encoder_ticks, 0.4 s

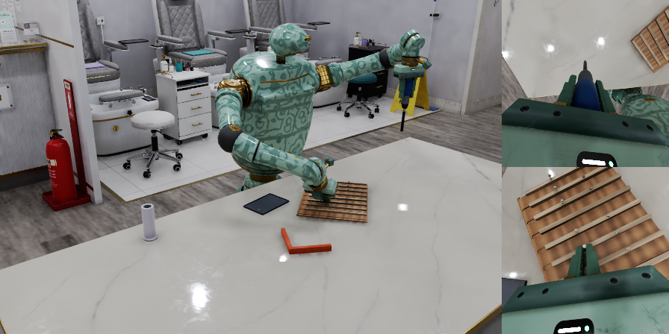R joints 87 39 -96 82 -77 72 -108, 513 -114 32, -24 61 -75, 91 41 5, 6. L joints 131 64 -92 101 164 -143 77, 465 359 333, 0 0 -100, -33 -94 0, 34. Torso joints 236. Base. Camera 1646 -1312 816, -74 56 -38, 60 80 0
3033,2489,959,2976,1170,2873,815,6,3538,2774,1005,3193,3913,416,2922,34,236,0,0,2048

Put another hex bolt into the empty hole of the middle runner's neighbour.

3030,2489,959,2977,1169,2868,817,20,3540,2774,1004,3192,3916,415,2924,0,236,0,0,2048
